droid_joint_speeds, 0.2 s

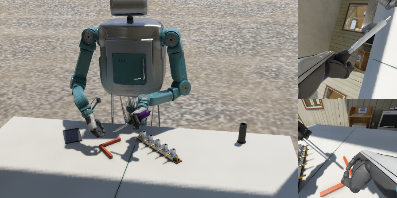R joints 12 20 -24 97 41 -57 34, 438 -82 838, -18 62 -76, 98 5 -19, 0, tips 18 37 105, 19 57 107, 6 43 72. L joints 7 15 -43 103 -69 -49 50, 497 126 918, 73 36 -57, -68 38 -63, 0, tips 35 -64 103, 20 -37 68, 5 -37 67. Torso joints 378. Base. Camera 2022 437 1841, -89 -15 -43, -16 99 -2

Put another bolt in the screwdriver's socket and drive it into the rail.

[0.00, 0.00, 0.00, 0.00, 0.00, 0.00, 0.00, 0.98, 0.000, 0.000, 0.000, 0.000, 0.000, 0.000, 0.000, -0.001, -0.003, 0.06, 0.47, 0.09, 0.44, 0.41, 0.02, -0.89, 1.00, 0.000, 0.000, 0.000, 0.000, 0.000, 0.000, 0.000, 0.000, 0.000, 0.000, 0.000, 0.000, 0.00]
